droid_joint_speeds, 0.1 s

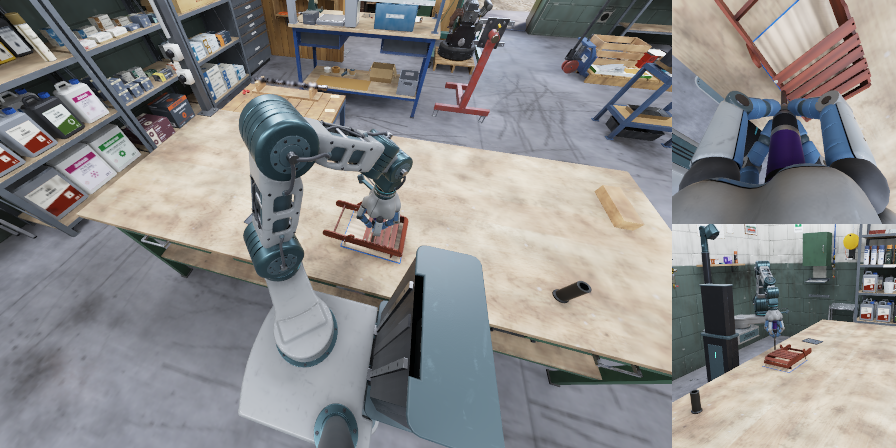R joints 50 85 7 120 -2 52 41, -55 -362 178, 0 -3 -100, -99 -10 0, 21, tips 0 -20 156, 20 0 156, 0 20 156, -20 0 155. Torso joints 576. Base. Head -75 54. Camera -41 92 779, 15 -57 -81, -97 -26 0

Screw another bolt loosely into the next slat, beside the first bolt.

[-0.02, 0.02, -0.03, 0.03, 0.00, -0.01, -0.01, 0.96, 0.000, 0.000, 0.000, -0.010, 0.000, -0.010, 0.000, 0.000, 0.000, 0.000, 0.000, 0.000, 0.000, 0.000, 0.000, 0.00, 0.00, 0.00]
